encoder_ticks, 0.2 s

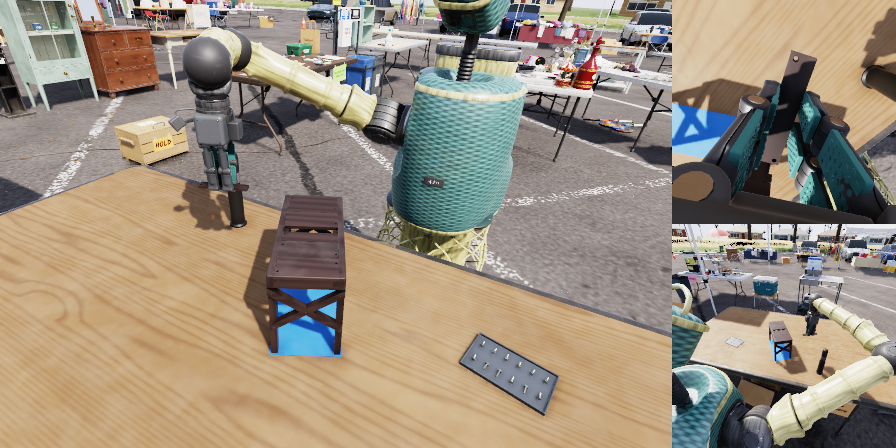R joints 132 56 60 101 -67 -93 -75, 710 -357 223, 0 0 -100, -91 -40 0, 19. Torso joints 431. Base. Camera 1244 162 564, -77 -36 -53, -45 89 5
3553,2681,2734,3192,1288,993,1200,19,431,0,0,2048

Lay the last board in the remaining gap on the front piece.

3542,2625,2744,3176,1314,1015,1221,0,430,0,0,2048
